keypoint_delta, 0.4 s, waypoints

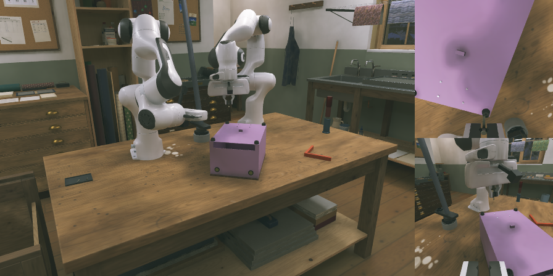R -74 287 1208, 49 13 86, 87 0 -49, 11. L 96 293 1431, 2 100 -5, -100 2 -1, 6. Camera 592, -1 32 95, 100 3 0

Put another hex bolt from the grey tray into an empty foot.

R406507482498517497497525495 L496551570511498488496499501
